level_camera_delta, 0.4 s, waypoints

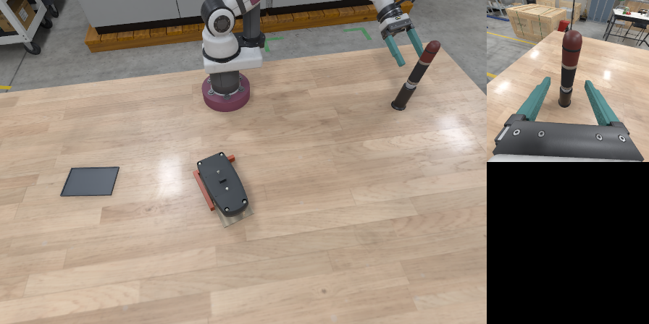R 495 537 731, 35 43 -83, -92 -1 -39, 70. Camera 697, -3 83 56, 100 3 0

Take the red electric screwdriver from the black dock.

R518522455
